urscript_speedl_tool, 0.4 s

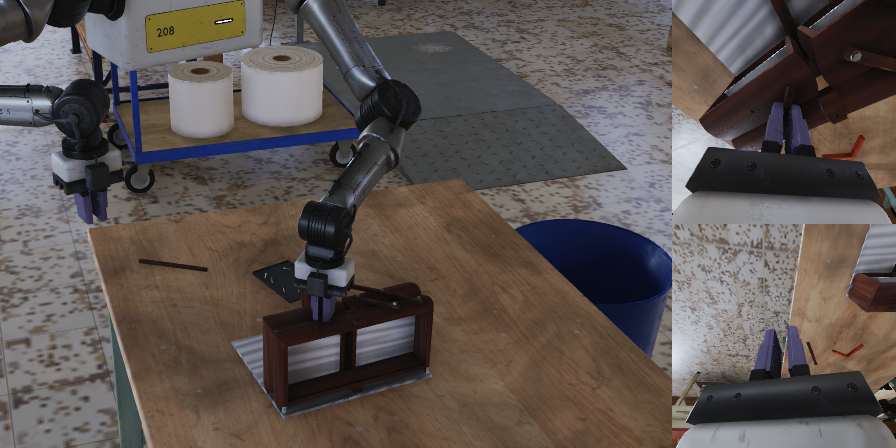R -367 755 1469, 0 100 0, 81 0 58, 12. L 1 1002 1582, 0 100 1, 95 0 -32, 7. Base. Camera 1174, 1 46 89, 100 -2 0

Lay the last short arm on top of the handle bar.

speedl(in_tool([0.000, 0.000, 0.000, 0.00, 0.00, 0.00]), a=5) # right
rq_move(223) # right
speedl(in_tool([0.000, 0.000, 0.000, 0.00, 0.00, 0.00]), a=5) # left
rq_move(200) # left
set_base([0.000, 0.000, 0.000])
